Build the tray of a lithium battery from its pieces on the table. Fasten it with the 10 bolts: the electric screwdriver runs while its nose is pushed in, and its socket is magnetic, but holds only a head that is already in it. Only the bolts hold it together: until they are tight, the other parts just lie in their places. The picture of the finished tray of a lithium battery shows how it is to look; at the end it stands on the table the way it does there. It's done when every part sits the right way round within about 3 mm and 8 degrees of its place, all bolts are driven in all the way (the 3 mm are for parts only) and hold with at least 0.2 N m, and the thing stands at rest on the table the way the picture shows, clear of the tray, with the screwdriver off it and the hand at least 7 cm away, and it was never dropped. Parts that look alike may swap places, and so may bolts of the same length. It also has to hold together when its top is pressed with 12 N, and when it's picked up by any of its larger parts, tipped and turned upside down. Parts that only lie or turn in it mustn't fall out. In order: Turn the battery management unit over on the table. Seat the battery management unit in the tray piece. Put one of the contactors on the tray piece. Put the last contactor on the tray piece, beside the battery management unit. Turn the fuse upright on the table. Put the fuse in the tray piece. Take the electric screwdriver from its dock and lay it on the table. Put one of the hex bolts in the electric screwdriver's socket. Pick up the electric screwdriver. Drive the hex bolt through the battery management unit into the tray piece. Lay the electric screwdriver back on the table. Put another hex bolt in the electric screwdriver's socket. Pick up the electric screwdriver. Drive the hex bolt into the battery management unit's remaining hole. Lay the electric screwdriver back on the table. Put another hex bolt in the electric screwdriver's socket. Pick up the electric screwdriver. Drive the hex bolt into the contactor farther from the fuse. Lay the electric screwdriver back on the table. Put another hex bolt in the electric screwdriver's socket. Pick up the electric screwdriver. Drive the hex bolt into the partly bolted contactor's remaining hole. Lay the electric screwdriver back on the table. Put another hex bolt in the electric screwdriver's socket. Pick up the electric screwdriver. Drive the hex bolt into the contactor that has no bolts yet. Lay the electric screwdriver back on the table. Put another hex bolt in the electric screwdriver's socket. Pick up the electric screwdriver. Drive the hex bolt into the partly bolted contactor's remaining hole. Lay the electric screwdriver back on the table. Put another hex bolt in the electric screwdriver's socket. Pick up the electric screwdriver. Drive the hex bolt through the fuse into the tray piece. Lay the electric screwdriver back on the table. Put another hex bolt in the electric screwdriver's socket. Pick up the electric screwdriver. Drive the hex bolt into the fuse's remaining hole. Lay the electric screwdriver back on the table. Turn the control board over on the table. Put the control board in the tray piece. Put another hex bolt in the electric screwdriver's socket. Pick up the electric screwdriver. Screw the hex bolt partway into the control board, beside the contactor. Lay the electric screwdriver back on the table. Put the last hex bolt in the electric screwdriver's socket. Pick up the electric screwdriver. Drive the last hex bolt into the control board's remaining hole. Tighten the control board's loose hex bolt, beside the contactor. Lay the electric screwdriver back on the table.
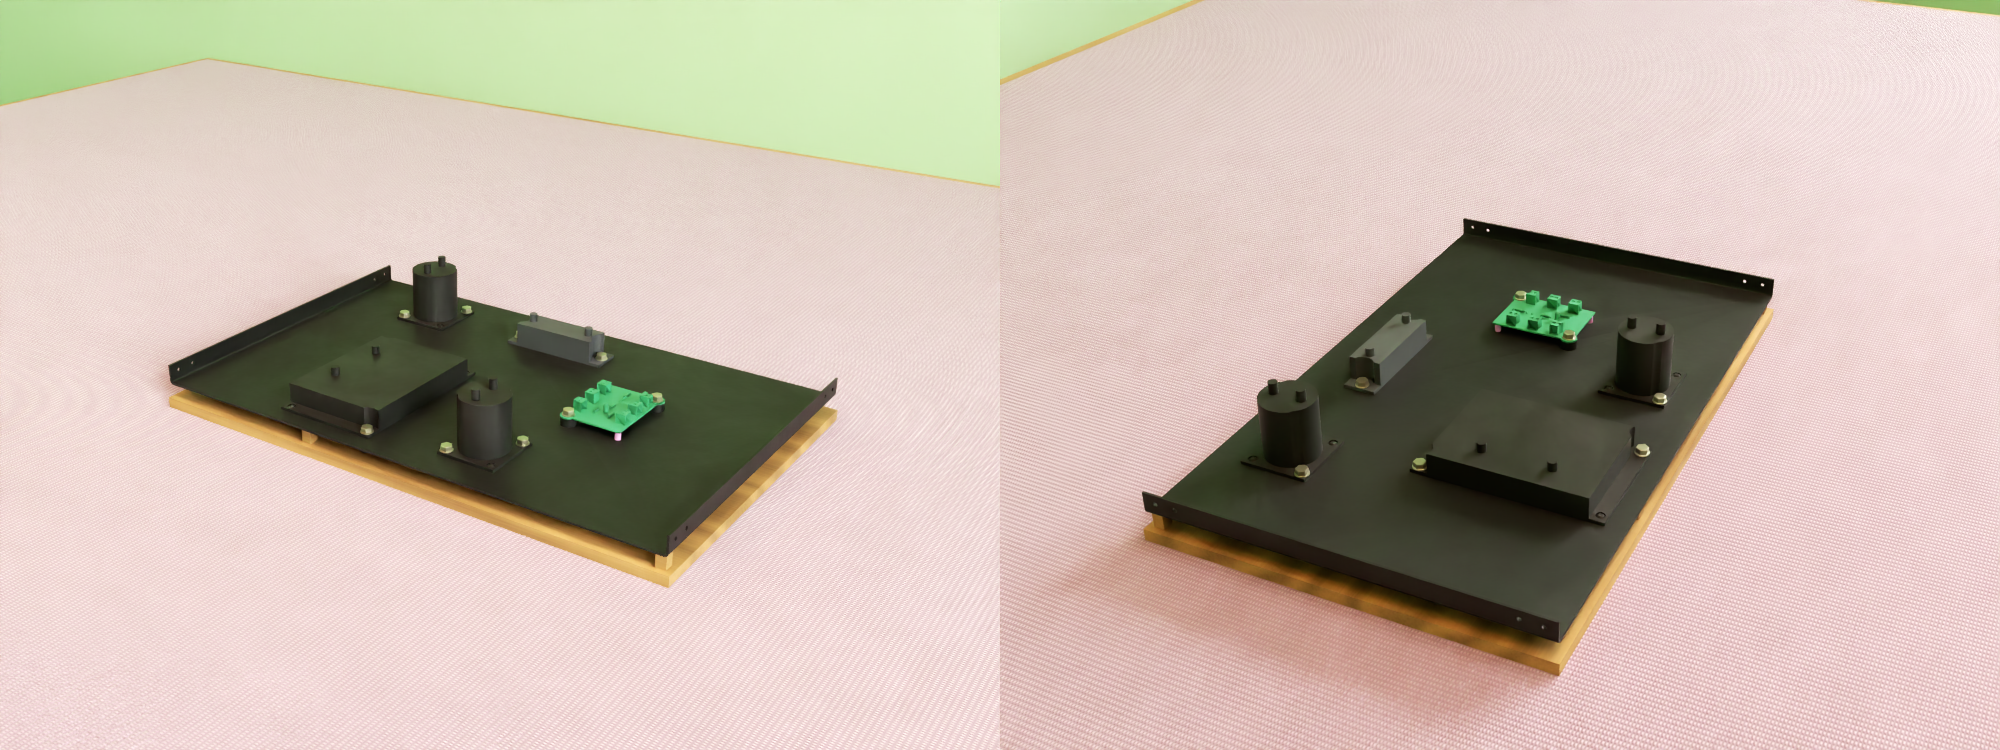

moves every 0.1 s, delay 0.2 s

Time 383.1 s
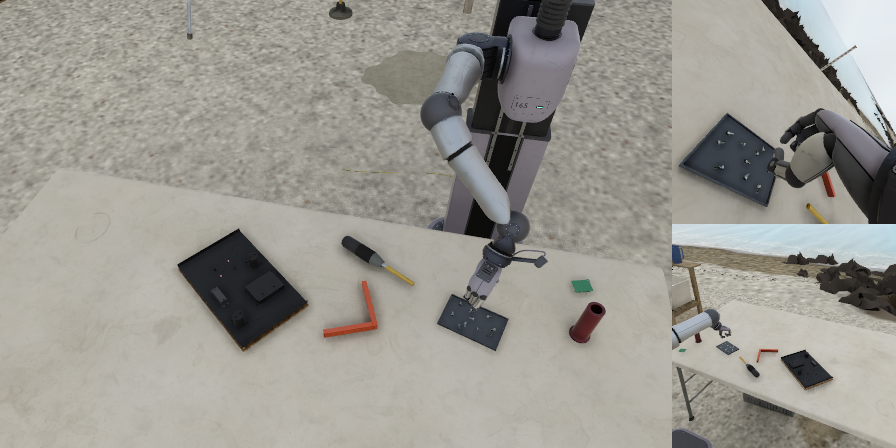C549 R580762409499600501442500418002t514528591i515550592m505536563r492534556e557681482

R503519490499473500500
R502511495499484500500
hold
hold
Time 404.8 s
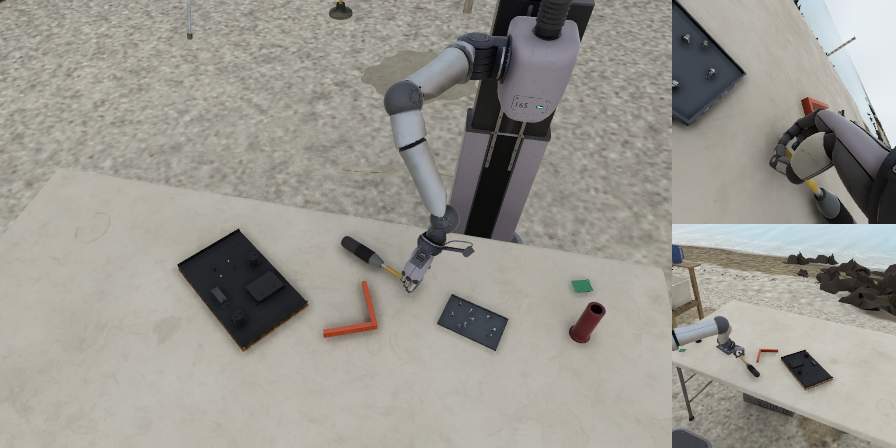C549 R547778436494600506433500425000t515533591i516545591m506537557r492534551e539681496

R499501502
R499501502
R499501502499501500500
R500500502496500497500
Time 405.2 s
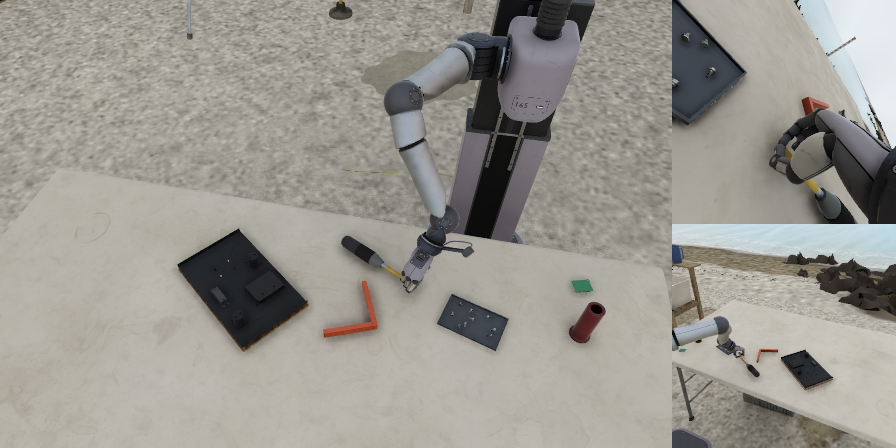C549 R547779436494600506433500425000t515533591i516545591m506537557r492534551e539681496

R500499502493500493500
R499498503491500489500
R499498503491500488500
R499499503496500489500
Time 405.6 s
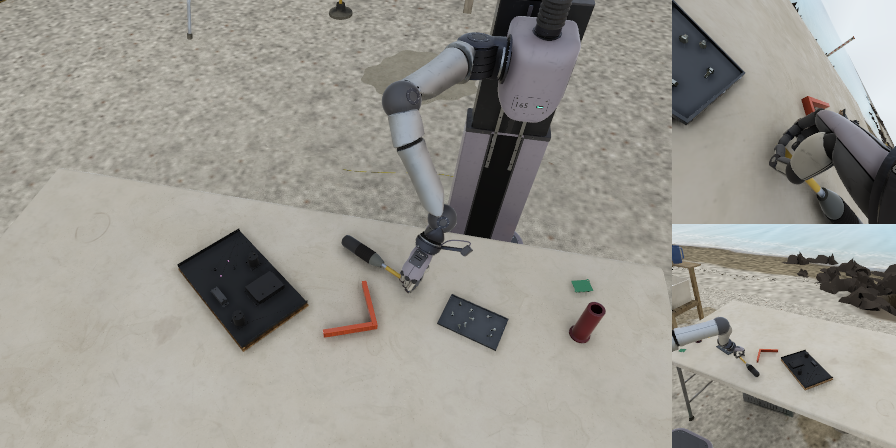C549 R547779436499600500433499425000t515533591i516545591m506537557r492534551e536682499

R500499502503500490500e494499508
R500499502509500490500t500502499i500500501
R500499502512501489500
R501499502512500489500
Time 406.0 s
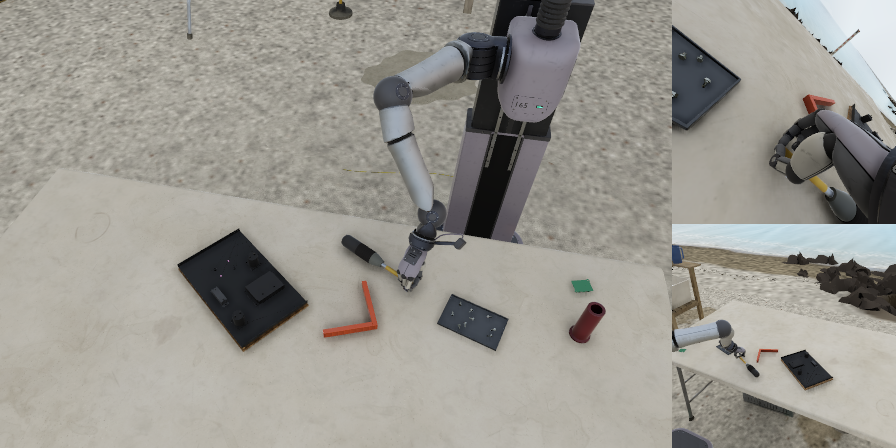C549 R547779436512599498433506426000t515533591i516544590m506537557r492534551e533682503

R502498501510500490500i500499500
R502499500504500496500
R501499499497500502500
R500499499491500508500t500502499
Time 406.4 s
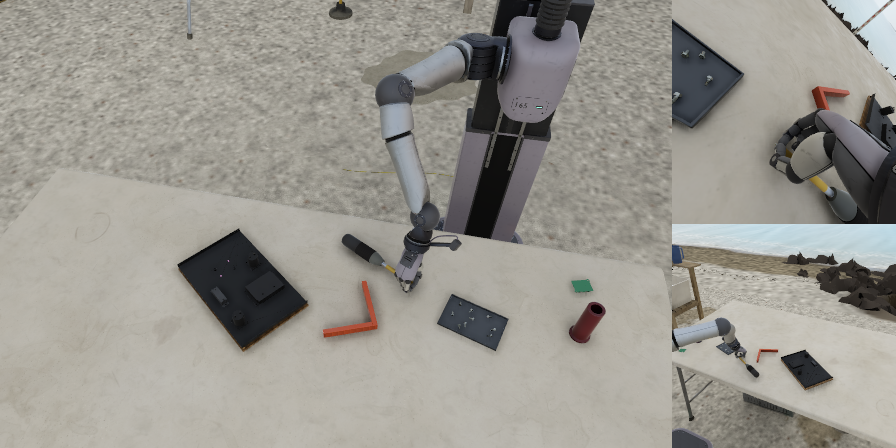C549 R547779437524597511435524428000t515534590i516544591m506537557r492534551e534679501

R500499499486500512500
R500499499483500514500
R500499499482500515500
R501499499483500514500
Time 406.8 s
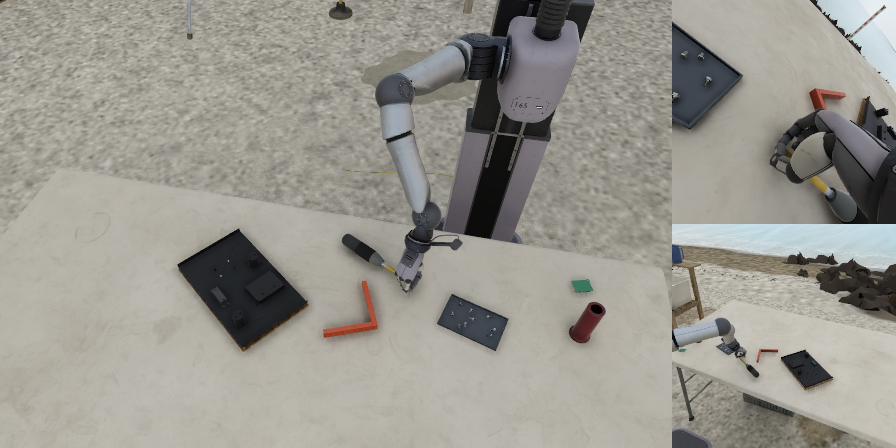C549 R547779437516599503434513426000t515535590i516544591m506537557r492534551e534680502

R501499499484500513500
R501499499485500512500
R501499499487500510500
R501498501492499501500
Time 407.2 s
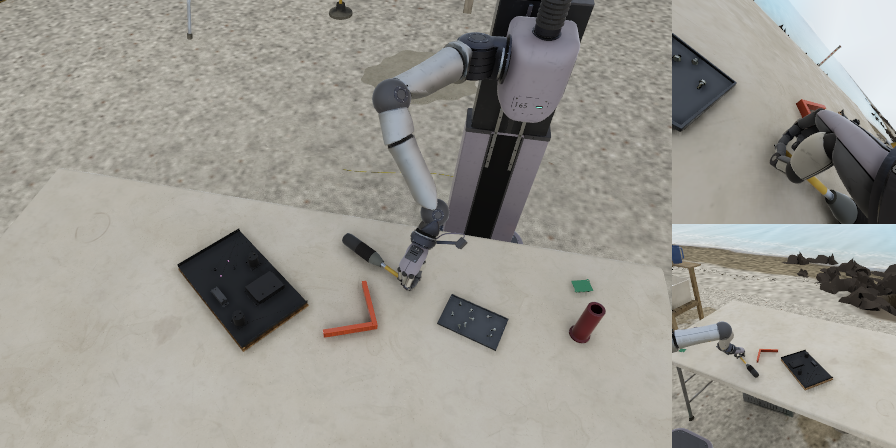C549 R546779435498598481434484427000t515535590i516544591m506537557r492534551e533686503

R501498502497498492500
R500499502502498484500
R501499501500500500500
hold
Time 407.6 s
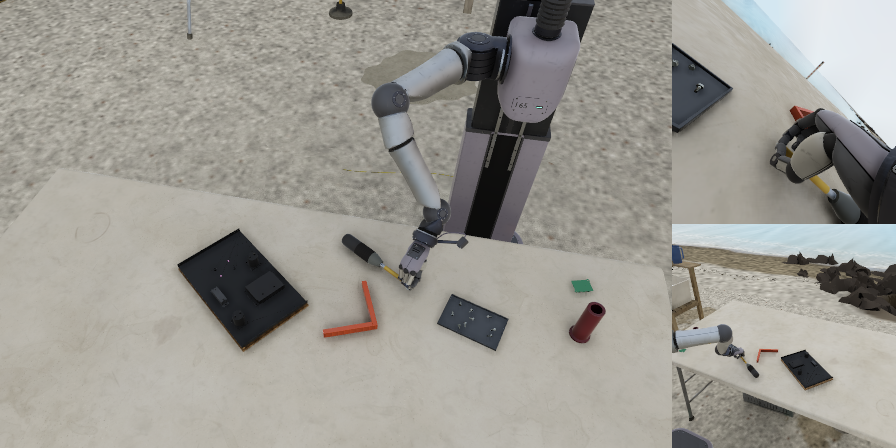C549 R546778435498596472435478428000t515535590i516544591m506537557r492534551e531687506

hold
hold
hold
hold
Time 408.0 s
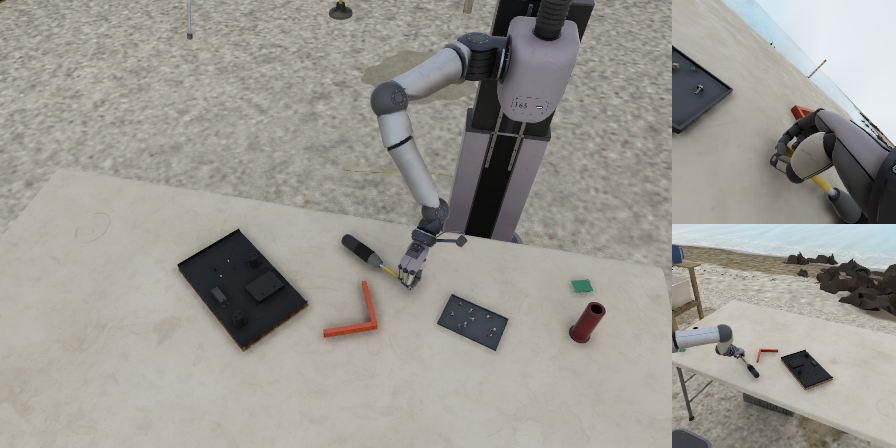C549 R546778435496596472435477428000t515535590i516544591m506537557r492534551e532687504

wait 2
R501499499
R504499496
R507497494502500500500
R508492493505501500500
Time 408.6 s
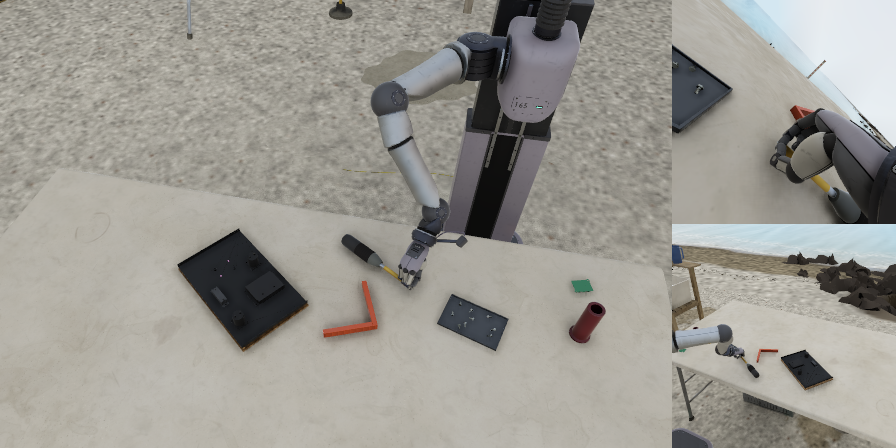C549 R546778435496596472435477428000t515535590i516544591m506537557r492534551e532687504

R507486493508501499500
R505480495511501499500
R504476497514501499500
R502472498517501499500
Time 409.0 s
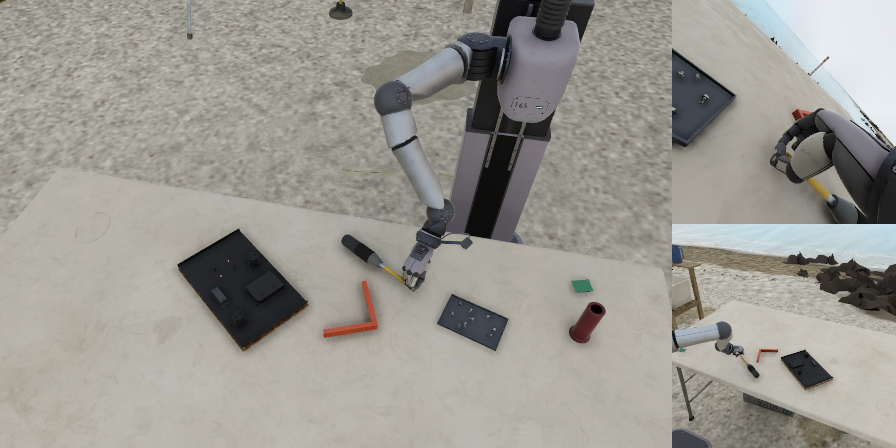C549 R548775433497598480434483427000t515535590i516544591m506537557r492534551e534683501

R501471498517500498500
R500479499512500498500
hold
R501496501
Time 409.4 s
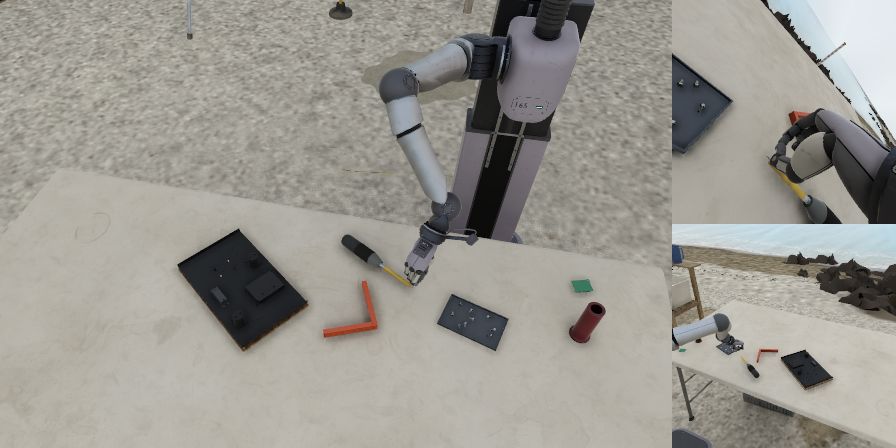C549 R549766433499600498433498426000t515535590i516544591m506537557r492534551e536673500

hold
hold
R501499500
hold
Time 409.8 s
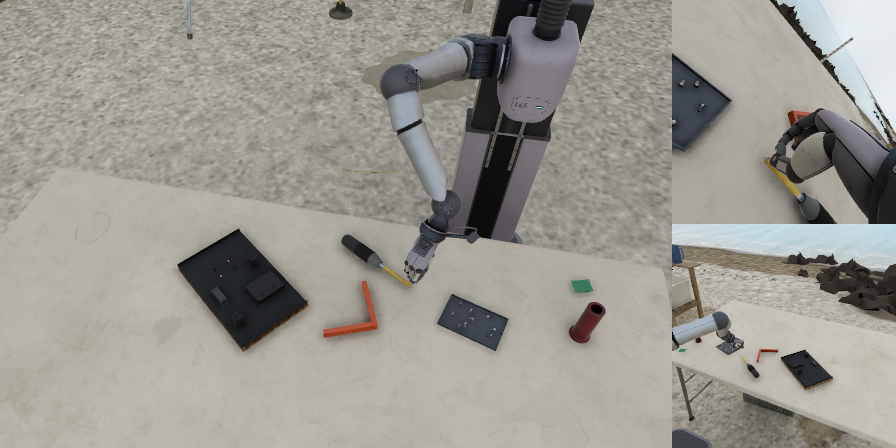C549 R549765433499600500433500426000t515535590i516544591m506537557r492534551e536672500

hold
hold
hold
hold
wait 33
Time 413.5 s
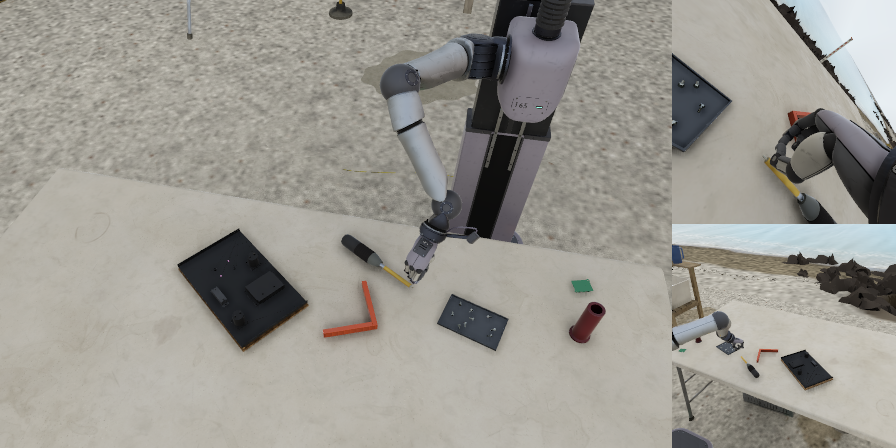C549 R549765433499600500433500426000t515535590i516544591m506537557r492534551e536672500

hold
hold
hold
hold
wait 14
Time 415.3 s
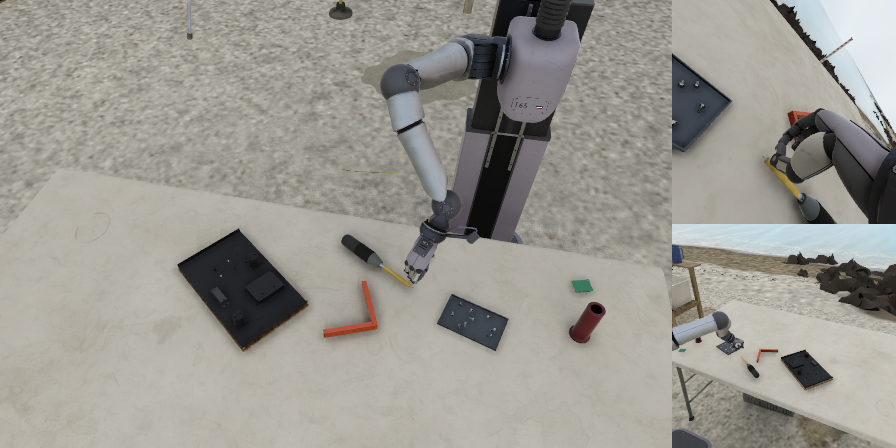C549 R549765433499600500433500426000t515535590i516544591m506537557r492534551e536672500

hold
hold
hold
hold
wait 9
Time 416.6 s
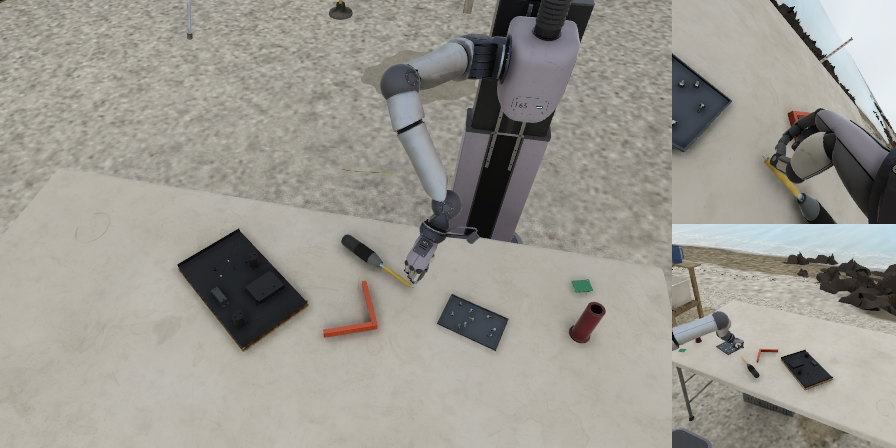C549 R549765433499600500433500426000t515535590i516544591m506537557r492534551e536672500

hold
hold
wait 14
B496504500
B488514500
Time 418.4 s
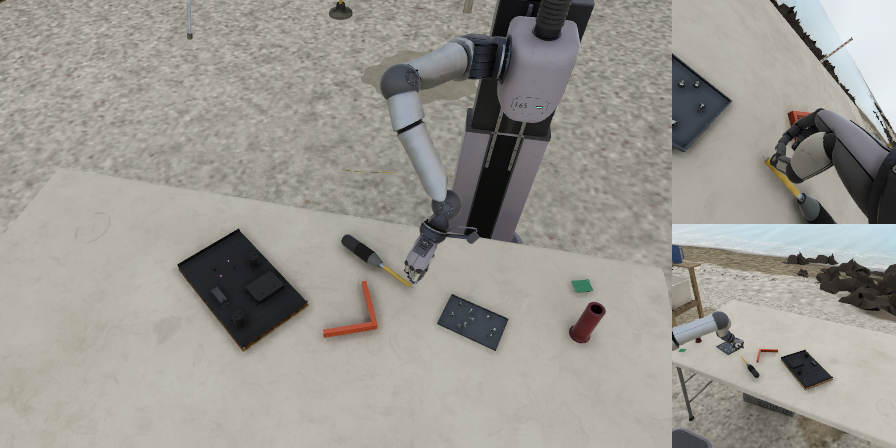C549 R549765433499600500433500426000t515535590i516544591m506537557r492534551e536672500

B479527500
R505496502500500501500 B471536500
B467541500
B466541500
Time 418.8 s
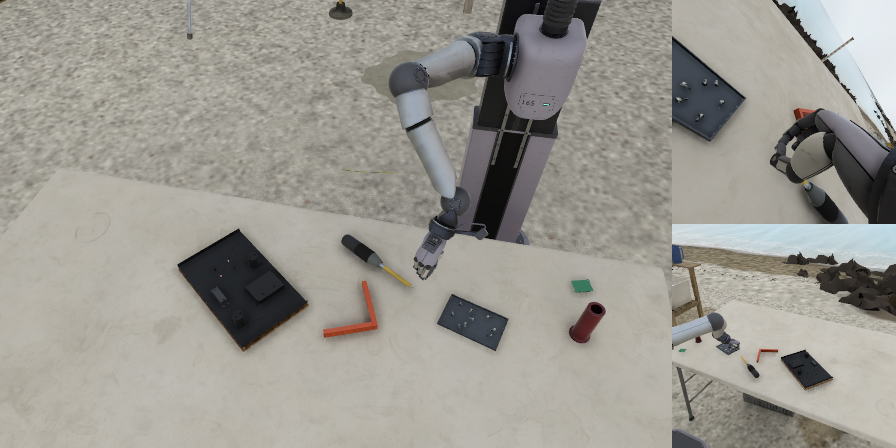C549 R560765439499600500433500426000t515535590i516544591m506537557r492534551e548672506

B470537500
B477529500
B486517500
hold
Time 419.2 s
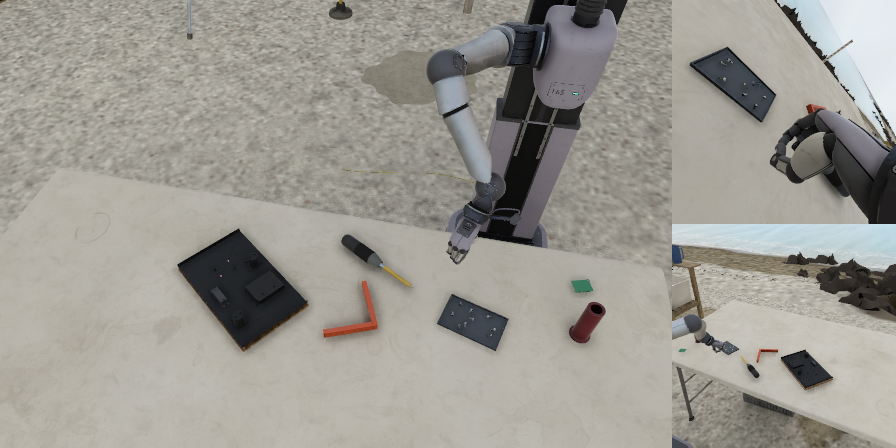C549 R580764448499600500433499426000t515535590i516544591m506537557r492534551e567672515

hold
hold
hold
hold
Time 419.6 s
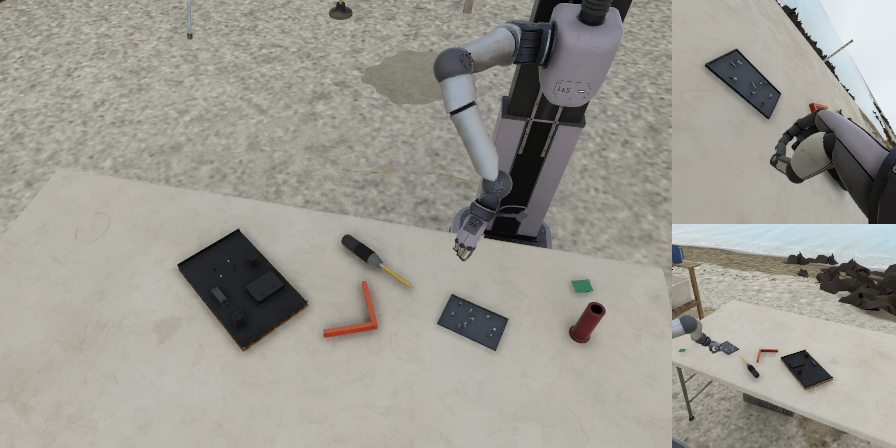C549 R580765449499600501433500426000t515535590i516544591m506537557r492534551e568672516

hold
R501499501
hold
hold
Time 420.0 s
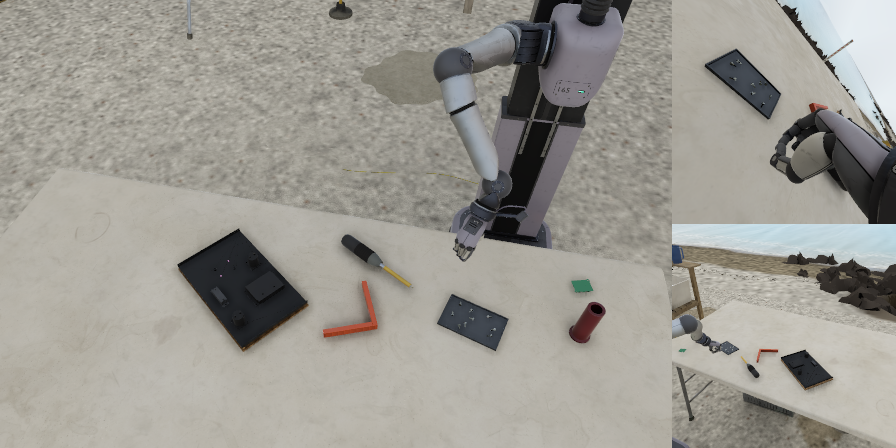C549 R580765449499600501433500426000t515535590i516544591m506537557r492534551e568672516

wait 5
R498499501
R480498504500501500500
R460497508
R445497512500502500500
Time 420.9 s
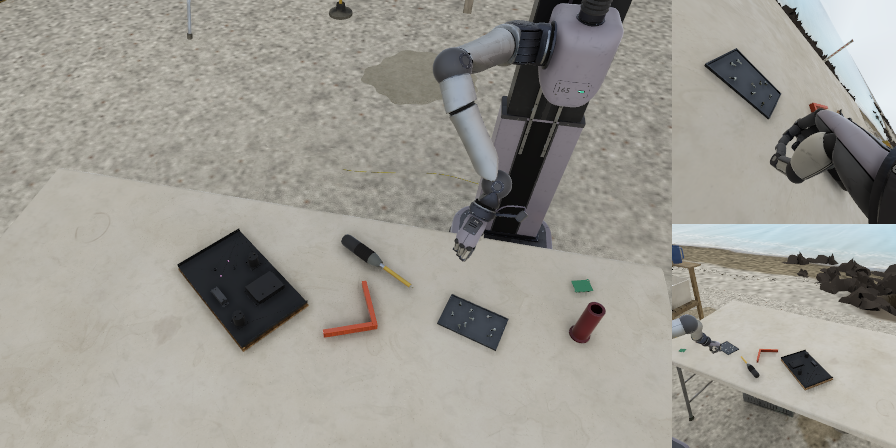C549 R580765449499600501433500426000t515535590i516544591m506537557r492534551e568672516

R440497515
R440497515500502500500e481502529
R441497515
R442498514500502500500
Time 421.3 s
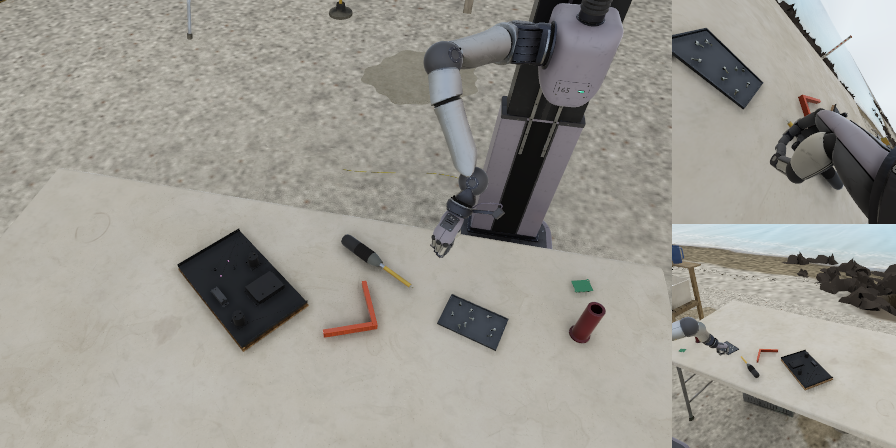C549 R561764453499600501432500427000t515535590i516544591m506537557r492534551e561672525

R442499514500502501500
R442499513499502501500
R442498513499502501500
R441497512500502500500e496507507
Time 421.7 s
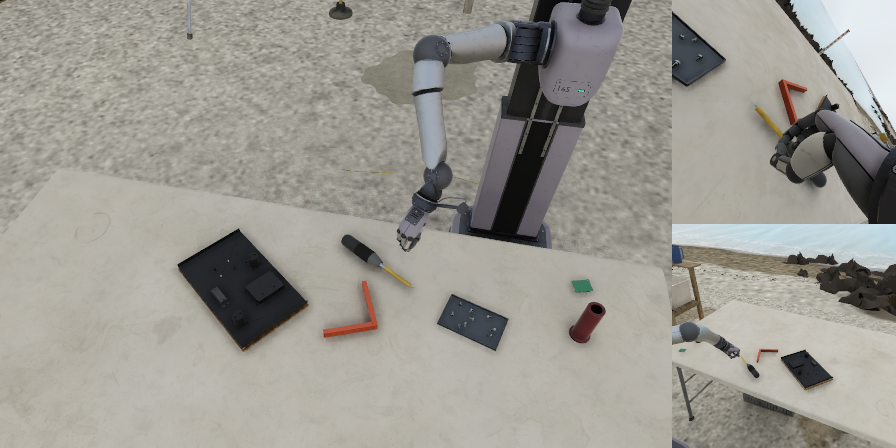C549 R541764458499600501430500428000t515535590i516544591m506537557r492534551e558673532

R443496510500502500500
R460496507
R480496503
hold
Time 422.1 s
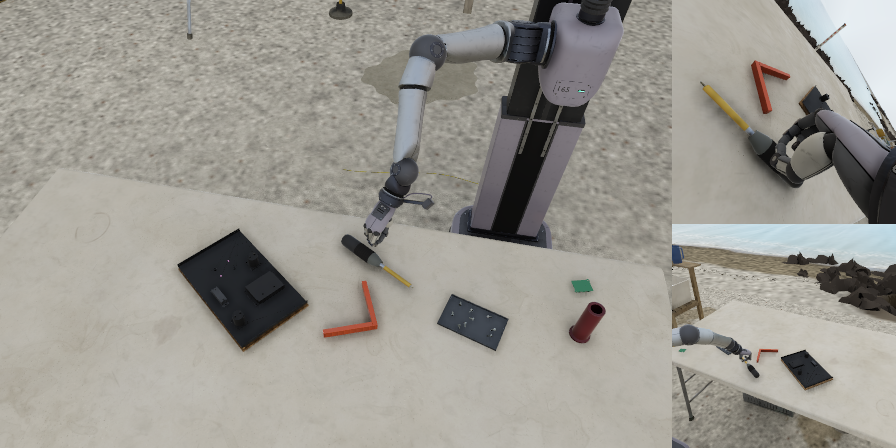C549 R521764461500600501428500430000t515535590i516544591m506537557r492534551e556675534

hold
hold
hold
hold
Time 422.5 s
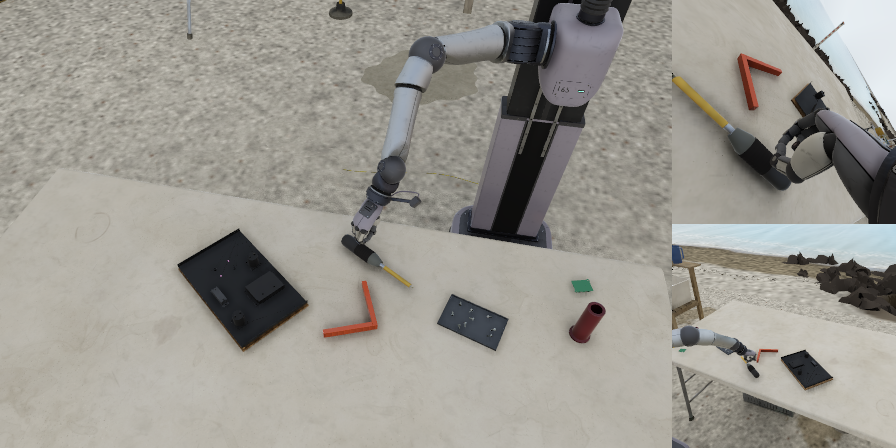C549 R518763462500600500428500430000t515535590i516544591m506537557r492534551e556675534

Rt500500501i500501502m500500501
Rt500492508i498511510m499498509r500498505
Rt499476515i498527515m498507531r499500526
Rt498462513i501538511m497538545r498523547
Rt497464506i503533503m498552537r498553544
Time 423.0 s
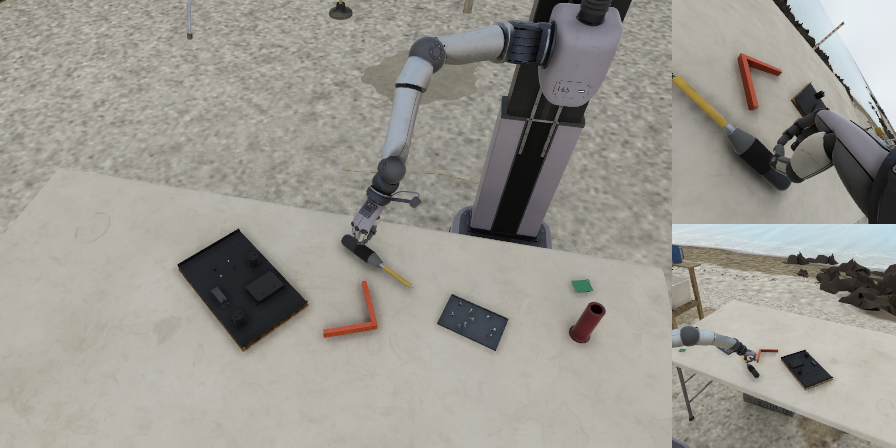C549 R518763462500600500428500430006t515527598i514555602m505535569r492531559e556675534

Rt499479499i504517498m500546517r499552526
Rt499489497i502508498r499535505
Rm501509499r500514498
Rr500507499
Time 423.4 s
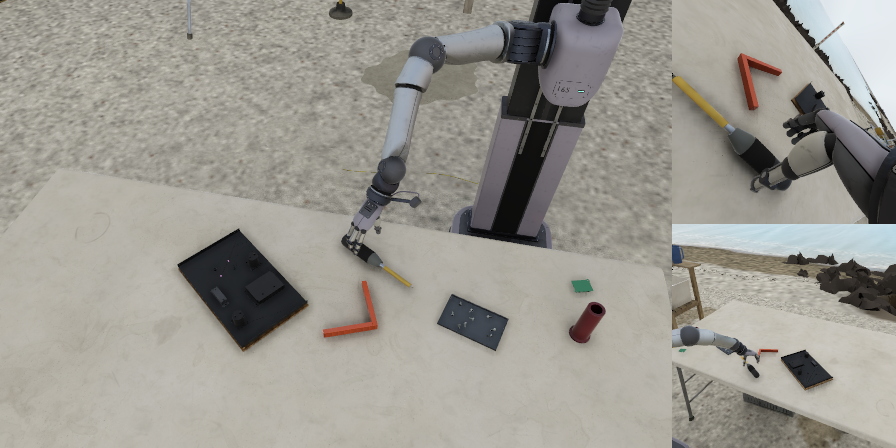C549 R518763462500600500428500430079t513494604i517586605m503584606r490580604e556675534

hold
Rr500502500
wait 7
R500501501t500509501i500496501m500495500r500496500
R499511501t500515501i500488501m500487500r500488500
R498522501t500509501i500487501
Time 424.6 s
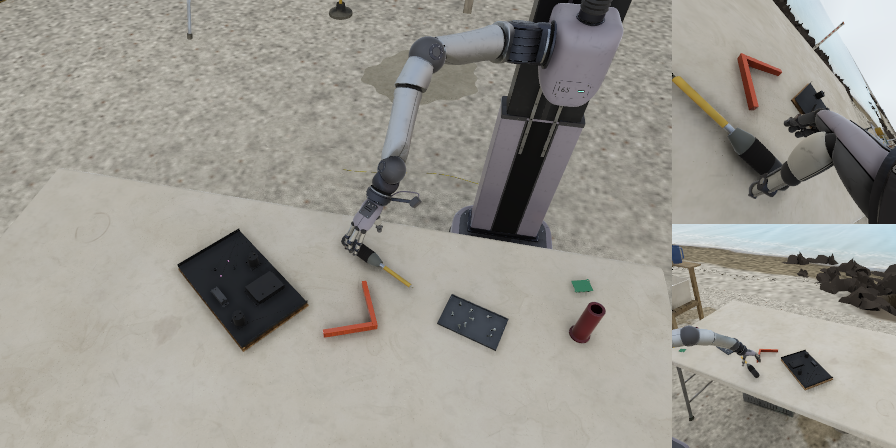C549 R518763462500600500428500430081t512490603i518589604m504589605r490590602e556675534

R498528500500499500500t500507500i500490500m500489500r500489500
R498529500t500504500m500495500r500496500
R500525501t500507500i500499500m500499500r500496500
R502521502t501516500i500493500m500497500
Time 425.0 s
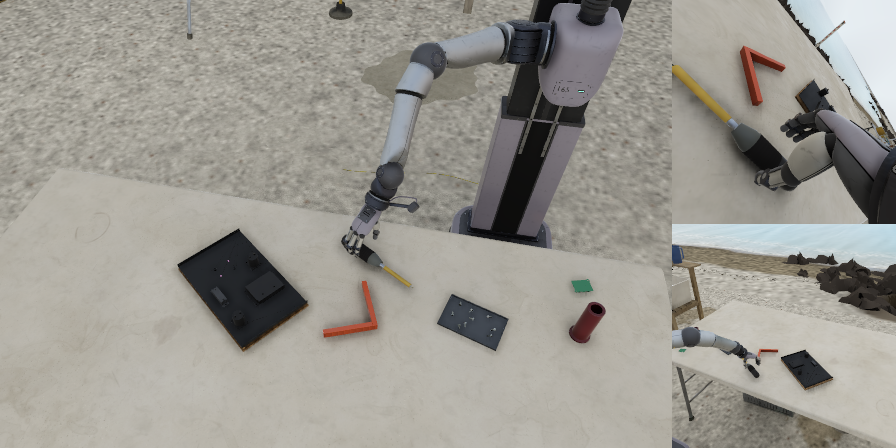C549 R517770462500600501429500430061t512502604i517575605m504575605r490577602e558681530

R502513502t500500501i500499500m500499500
Rt500497500
Rt500493500
Rt500503500i500496500m500496500r500496500
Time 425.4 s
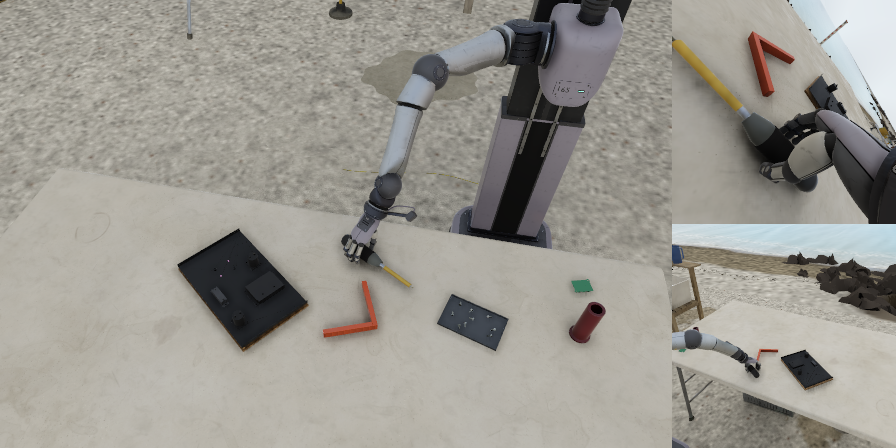C549 R517777462500600501429500430049t513510605i517571605m504573605r490574602e559684528

Rt500504500m500495500
Rr500495500
Rt500504500i500495500m500495500r500495500
Rt500504500i500495500m500495500r500495500
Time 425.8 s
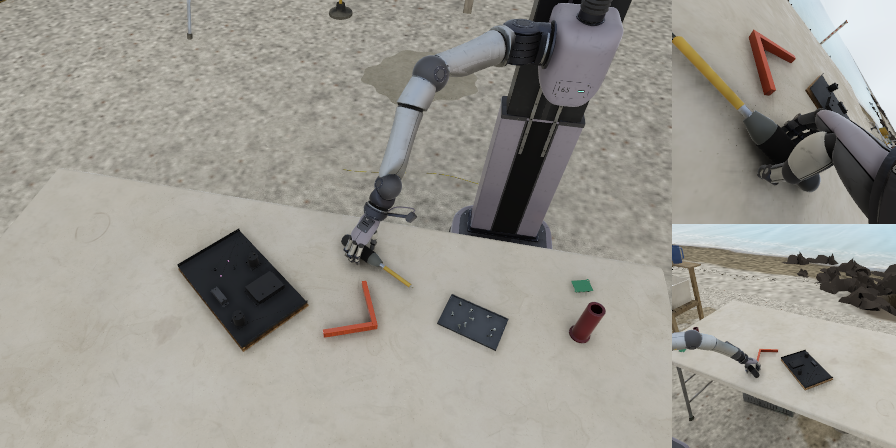C549 R517778462500600500429500430049t513509605i517570605m504570605r490571602e559684528

Rt500504500i500495500m500495500r500495500
Rt500504500i500495500m500495500r500495500
Rt500504500i500495500m499495500r500495500
Rt500504500i500494500m499495500r500494500
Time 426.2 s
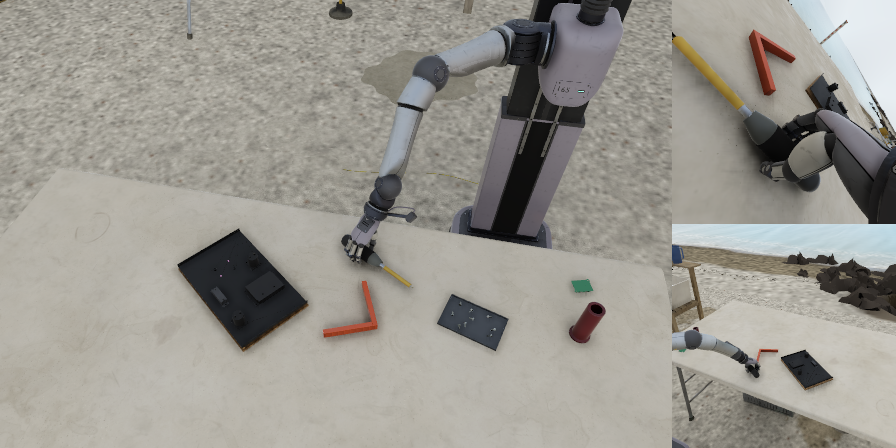C549 R517778462500600500429500430038t513514605i517564605m504564605r490565602e559684528

Rt500499500i500494500m500495500r500494500
Ri500494500m500495500r500494500
Rt500509498i500496499m500499499r500498499
Rt502526493i500489496m500496498r500496499
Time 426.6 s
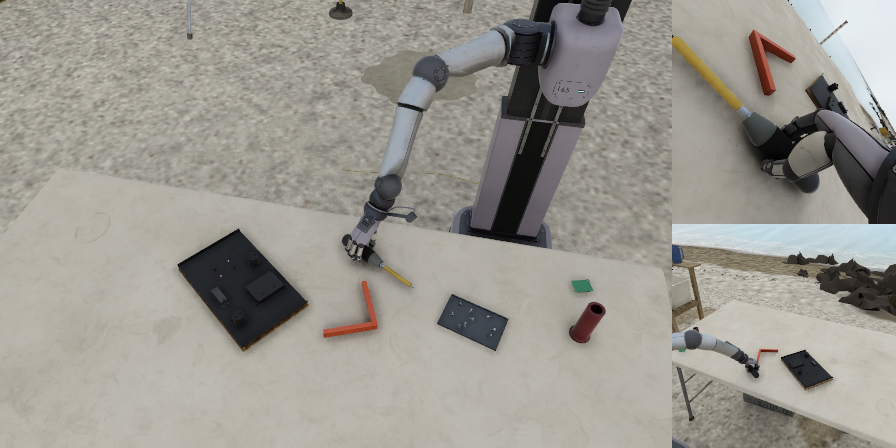C549 R517778462499600500429500430032t513514605i517558606m503559605r490560603e559684528

Rt504539485i500483493m500493497r500495498
Rt504539483i499480492m501490496
Rt504537484i499477492m501489496r501493498
Rt502535485i499476491m501488496
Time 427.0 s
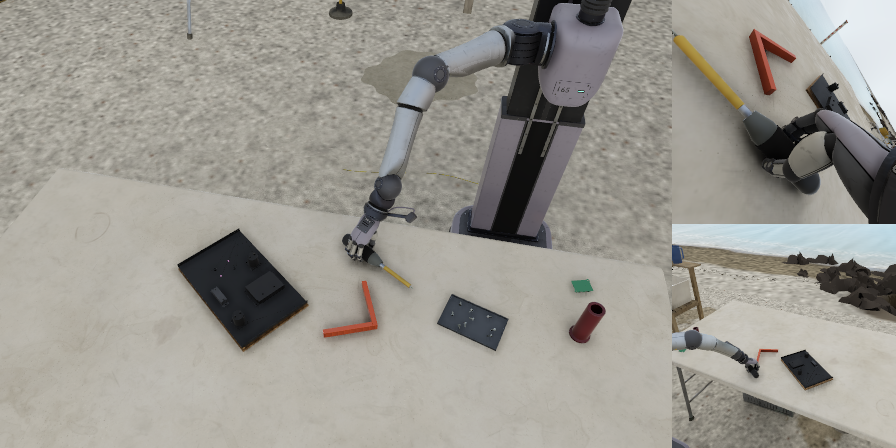C549 R517778462500600501429500430026t514519604i518558605m503558605r489559602e559685528

hold
R502491500
R501481499m500489496r500495499
R501468499t500535484
